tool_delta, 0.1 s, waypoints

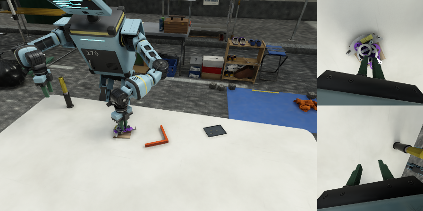R -626 595 952, 0 100 0, -10 0 100, 48. L -206 769 853, 0 100 1, 68 0 74, 14. Base. Camera 818, 0 59 81, 100 1 0

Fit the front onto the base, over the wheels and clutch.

R500500500 L500500488500500500500 B500500500
